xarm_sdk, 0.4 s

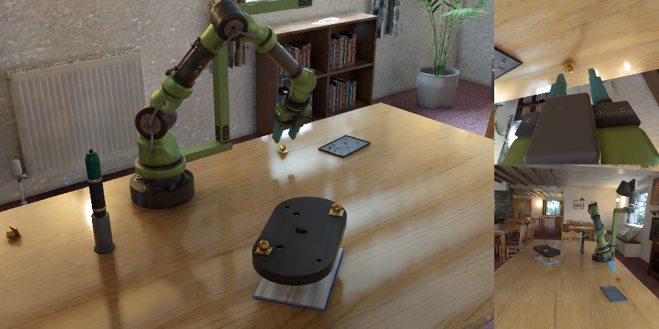R 16 402 75, -45 6 -89, -14 -99 0, 45. Camera 1268 -612 718, -74 52 -42, 58 81 -2
arm.set_servo_cartesian([16.1, 402.2, 74.9, -180.0, 27.0, -7.8])
arm.set_gripper_position(406)

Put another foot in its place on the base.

arm.set_servo_cartesian([-23.1, 425.3, 49.2, -180.1, 23.6, 3.2])
